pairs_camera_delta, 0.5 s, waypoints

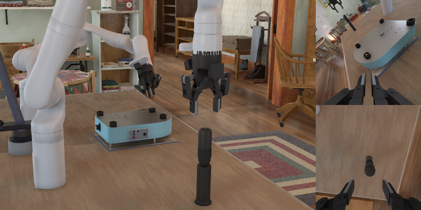R 125 2 1208, -1 97 24, 89 -10 45, 62. L -34 -54 2005, 16 75 -64, -87 42 27, 11. Camera 565, 1 -97 -24

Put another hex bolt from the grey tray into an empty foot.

R: position x=+0 y=+0 z=+0 | L: position x=-6 y=-17 z=+69 rotation rx=+23.5 ry=+24.2 rz=-7.0
